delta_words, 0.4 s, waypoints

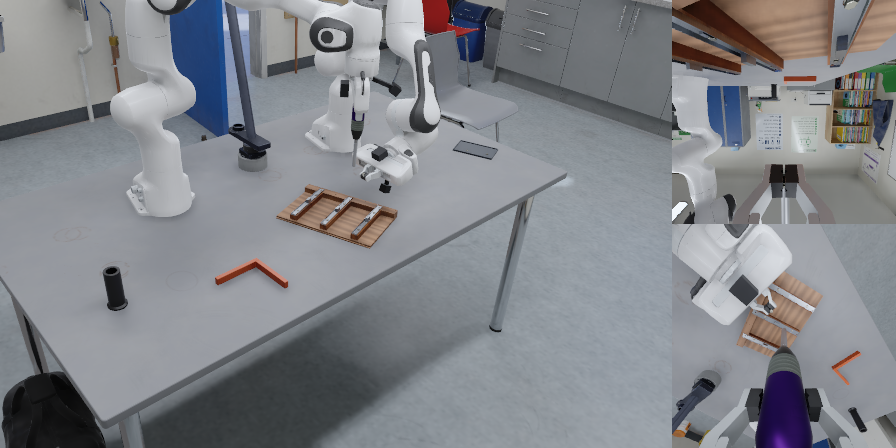R 87 634 1559, -1 100 0, 2 0 -100, 35. L 124 846 1596, -72 27 -64, 66 0 -75, 2. Camera 986, 2 54 84, 100 -4 0

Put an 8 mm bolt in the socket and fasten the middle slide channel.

R right 32 down 9 away 21 ccw 3 tipright 1 close 35 L right 0 close 2
